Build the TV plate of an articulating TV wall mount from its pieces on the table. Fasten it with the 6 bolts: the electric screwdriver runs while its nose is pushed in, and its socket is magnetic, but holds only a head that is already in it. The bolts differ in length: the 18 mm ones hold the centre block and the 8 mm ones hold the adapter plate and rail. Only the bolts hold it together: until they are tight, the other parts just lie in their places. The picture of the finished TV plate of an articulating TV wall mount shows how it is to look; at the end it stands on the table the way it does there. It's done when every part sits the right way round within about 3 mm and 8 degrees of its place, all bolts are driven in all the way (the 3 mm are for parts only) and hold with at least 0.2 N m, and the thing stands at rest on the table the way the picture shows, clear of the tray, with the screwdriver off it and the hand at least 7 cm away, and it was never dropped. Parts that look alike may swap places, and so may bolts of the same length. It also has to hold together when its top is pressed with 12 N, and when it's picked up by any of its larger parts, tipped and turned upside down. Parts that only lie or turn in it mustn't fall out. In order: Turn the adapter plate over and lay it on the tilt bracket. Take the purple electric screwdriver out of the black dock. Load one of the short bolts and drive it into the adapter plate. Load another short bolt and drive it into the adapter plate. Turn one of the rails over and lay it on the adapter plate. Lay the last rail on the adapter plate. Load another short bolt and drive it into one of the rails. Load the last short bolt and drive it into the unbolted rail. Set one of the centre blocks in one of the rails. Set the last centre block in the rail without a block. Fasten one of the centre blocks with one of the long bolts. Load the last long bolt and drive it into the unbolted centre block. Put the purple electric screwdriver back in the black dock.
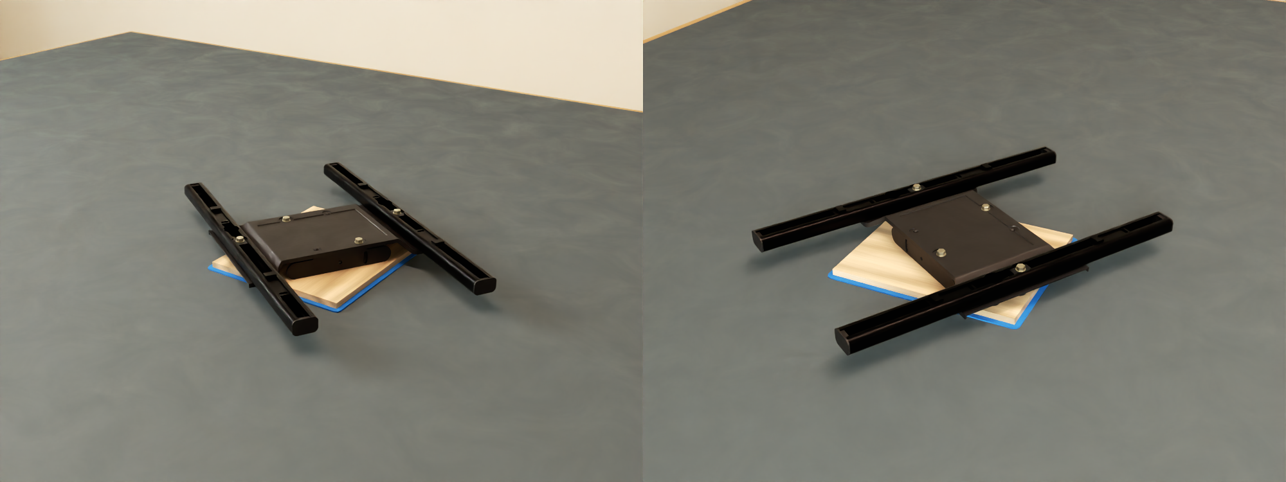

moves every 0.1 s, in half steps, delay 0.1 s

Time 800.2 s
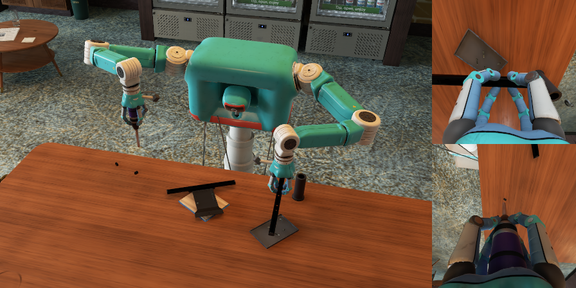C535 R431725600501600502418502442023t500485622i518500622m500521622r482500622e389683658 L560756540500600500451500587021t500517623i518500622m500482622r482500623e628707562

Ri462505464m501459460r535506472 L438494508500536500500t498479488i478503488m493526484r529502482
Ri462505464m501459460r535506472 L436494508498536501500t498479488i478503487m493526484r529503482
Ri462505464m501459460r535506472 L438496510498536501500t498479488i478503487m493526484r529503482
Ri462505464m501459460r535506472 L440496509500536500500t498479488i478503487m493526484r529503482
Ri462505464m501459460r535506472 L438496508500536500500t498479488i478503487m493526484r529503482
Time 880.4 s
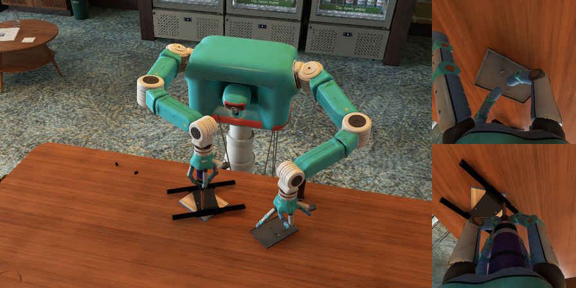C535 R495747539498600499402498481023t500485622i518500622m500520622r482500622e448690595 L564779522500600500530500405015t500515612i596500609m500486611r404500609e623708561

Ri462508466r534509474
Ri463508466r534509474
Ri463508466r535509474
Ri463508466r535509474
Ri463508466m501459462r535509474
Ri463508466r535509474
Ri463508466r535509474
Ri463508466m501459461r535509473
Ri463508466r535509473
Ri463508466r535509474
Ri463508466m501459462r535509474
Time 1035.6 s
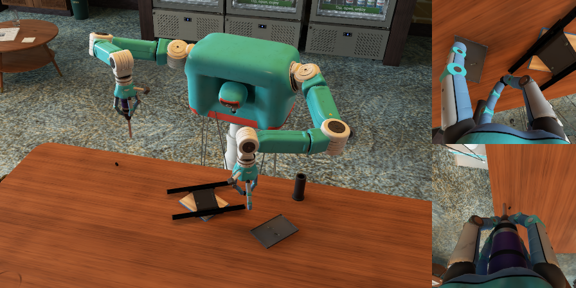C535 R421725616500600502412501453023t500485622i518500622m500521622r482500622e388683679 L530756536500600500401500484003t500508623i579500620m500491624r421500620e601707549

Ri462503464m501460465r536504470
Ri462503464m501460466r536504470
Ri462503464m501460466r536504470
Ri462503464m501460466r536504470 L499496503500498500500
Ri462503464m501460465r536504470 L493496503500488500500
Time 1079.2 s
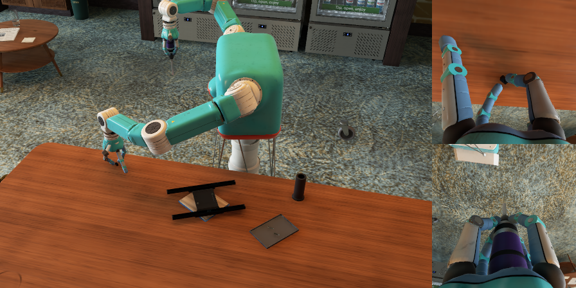C535 R453725754502600500423502564023t500485622i518500622m500521622r482500622e509678799 L402785615500600500420500441011t500512621i589500614m500488620r409500613e455720567

Ri462504464r536505470 Lr493500494
Ri462504464r536505470 L502498500r491500492
Ri462504464r536505470 L502500500
Ri462504464r536505470 L502502500i503500497r497500497
Ri462504464r536505470 L502502500i503500497m500499500r498500498
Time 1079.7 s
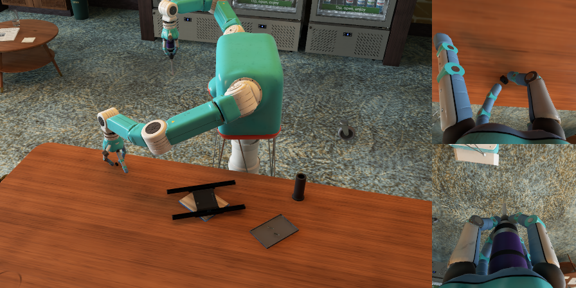C535 R453725754502600500423502564023t500485622i518500622m500521622r482500622e509678799 L402785615500600500420500441019t500517623i594500611m500484623r407500611e456720567

Ri462504464r536505470 L502502500
Ri462504464r536505470 L500502500r498500498
Ri462504464r536505470 L500502498r498500498
Ri462504464r536505470 L502502498r498500498
Ri462504464r536505470 L502502500r498500498
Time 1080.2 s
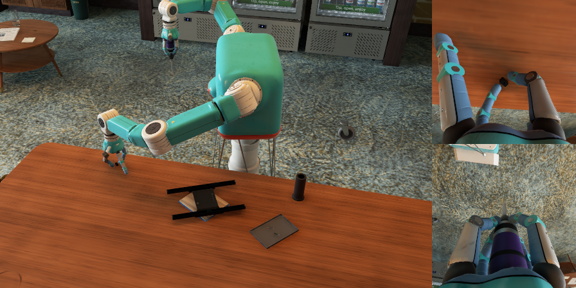C535 R453725755502600500423502564023t500485622i518500622m500521622r482500622e509678799 L402787615500600500419500441020t500517623i594500611m500483623r408500612e456721568

Ri462504464m501460468r536505470 L502496500 B500500500
Ri462504464m501460468r536505470
Ri462504464r536505470
Ri462504464r536505470
Ri462504464r536505470
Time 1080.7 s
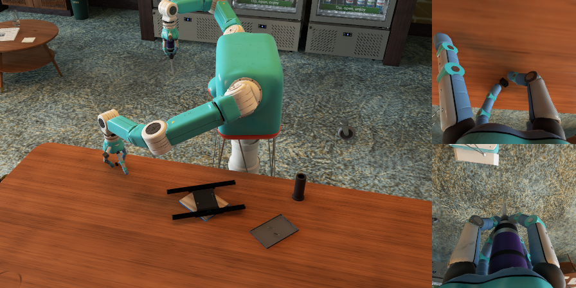C535 R452725754502600500423502564023t500485622i518500622m500521622r482500622e509678799 L402787615500600500419500441020t500517623i594500611m500483623r410500614e456721567

Ri462504464r536505470
Ri462504464r536505470
Ri462504464r536505470
Ri462504464r536505470
Ri462504464r536505470
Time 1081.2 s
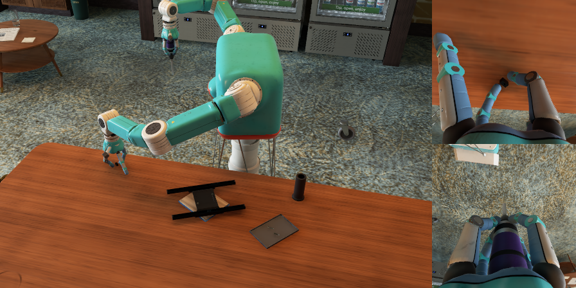C535 R453725754502600500423502564023t500485622i518500622m500521622r482500622e509678799 L402787615500600500420500441020t500517623i594500611m500483623r410500614e456721567

Ri462504464r536505470
Ri462504464r536505470
Ri462504464r536505470
Ri462504464r536505470 L502494500
Ri462504464r536505470
Ri462504464r536505470
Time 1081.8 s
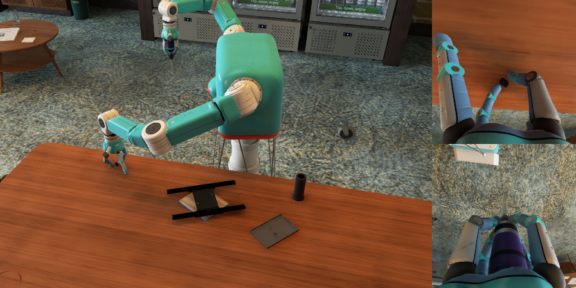C535 R453725754502600500423502564023t500485622i518500622m500521622r482500622e509678799 L402787615500600500419500441020t500517623i594500611m500483623r410500614e456721567

Ri462504464r536505470
Ri462504464r536505470
Ri462504464r536505470
Ri462504464r536505470
Ri462504464r536505470
Ri462504464r536505470
Ri462504464r536505470
Ri462504464r536505470
Ri462504464r536505470 L502494500
Ri462504464r536505470
Ri462504464r536505470
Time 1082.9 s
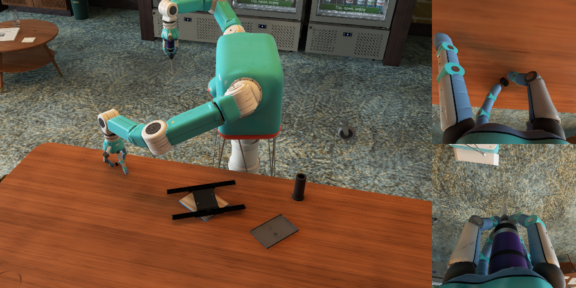C535 R453725754502600500423502564023t500485622i518500622m500521622r482500622e509678799 L402787615500600500419500441020t500517623i594500611m500483623r410500614e456721567

Ri462504464r536505470
Ri462504464r536505470
Ri462504464r536505470
Ri462504464r536505470
Ri462504464r536505470
Ri462504464r536505470
Ri462504464r536505470
Ri462504464r536505470 Lt500495500i502500498m500505500r494500495
Ri462504464r536505470
Ri462504464r536505470 Lt500495500m500505500
Ri462504464r536505470 Lt500495500m500505500r497500497
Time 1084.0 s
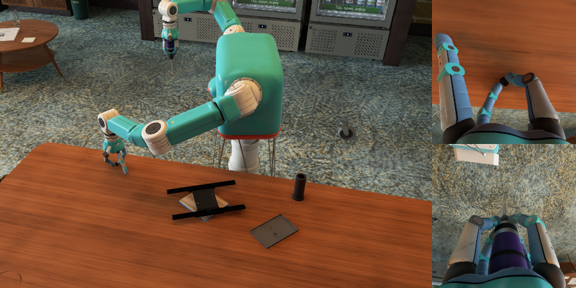C535 R453725754502600500423502564023t500485622i518500622m500521622r482500622e509678799 L402787615500600500420500441013t500513623i593500611m500487623r406500610e456721567

Ri462504464r536505470 Lt500495500m500505500
Ri462504464r536505470 Lt500495500m500505500
Ri462504464r536505470 Lt500495500
Ri462504464r536505470 Lt500497498m500506497r498500498
Ri462504464r536505470 Lt500495496i499500500m500510494r501500500
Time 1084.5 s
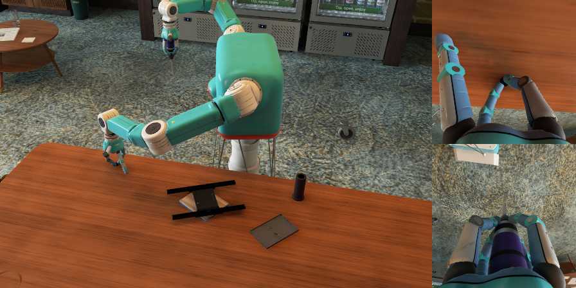C535 R453725754502600500423502564023t500485622i518500622m500521622r482500622e509678799 L402787615500600500419500441005t500508624i593500611m500490624r407500611e456721567

Ri462504464r536505470 Li497500502r503500502
Ri462504464r536505470 Lt500492497i496500503m500511495r503500503
Ri462504464r536505470 Lt500492497i498500502m500509496r502500502
Ri462504464r536505470
Ri462504464r536505470 Li501500500m500511494r501500501
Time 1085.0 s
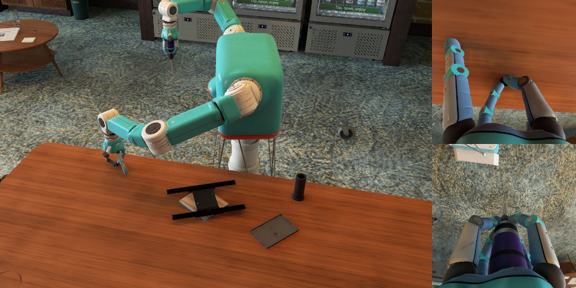C535 R453725754502600500423502564023t500485622i518500622m500521622r482500622e509678799 L402787615500600500420500441003t500508624i587500616m500491624r412500615e456721567

Ri462504464r536505470
Ri462504464r536505470
Ri462504464r536505470
Ri462504464r536505470
Ri462504464r536505470 Li501500499r501500500
Ri462504464r536505470
Ri462504464r536505470 Li501500499r501500500
Ri462504464r536505470 Lr504500502
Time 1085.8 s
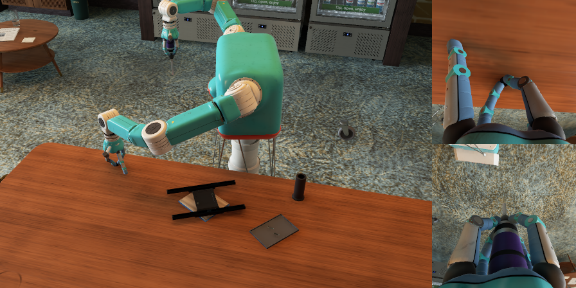C535 R453725754502600500423502564023t500485622i518500622m500521622r482500622e509678799 L402787615500600500419500441003t500508624i584500618m500491624r414500617e456721567

Ri462504464r536505470 Lt500493496r506500503
Ri462504464r536505470 Lr506500503
Ri462504464r536505470
Ri462504464r536505470
Ri462504464r536505470
Ri462504464r536505470
Ri462504464r536505470
Ri462504464r536505470
Ri462504464r536505470
Ri462504464r536505470
Ri462504464r536505470
Ri462504464r536505470
Ri462504464r536505470
Ri462504464r536505470
Ri462504464r536505470
Ri462504464r536505470
Ri462504464r536505470
Ri462504464r536505470
Ri462504464r536505470
Ri462504464r536505470
Ri462504464r536505470
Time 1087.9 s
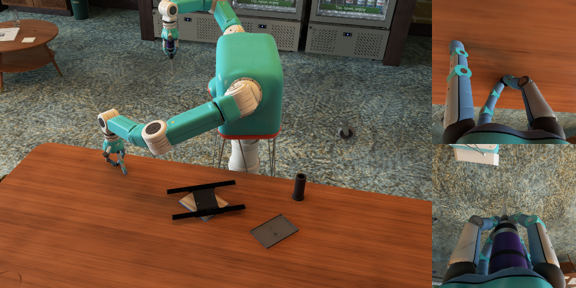C535 R453725754502600500423502564023t500485622i518500622m500521622r482500622e509678799 L402787615500600500419500441003t500508624i583500619m500491624r421500620e456721567

Ri462504464r536505470
Ri462504464r536505470
Ri462504464r536505470
Ri462504464r536505470
Ri462504464r536505470
Ri462504464r536505470
Ri462504464r536505470
Ri462504464r536505470
Ri462504464r536505470
Ri462504464r536505470
Ri462504464r536505470
Ri462504464r536505470
Ri462504464r536505470
Ri462504464r536505470
Ri462504464r536505470
Ri462504464r536505470
Ri462504464r536505470
Ri462504464r536505470
Ri462504464r536505470
Ri462504464r536505470
Ri462504464r536505470
Ri462504464r536505470
Ri462504464r536505470
Ri462504464r536505470
Ri462504464r536505470
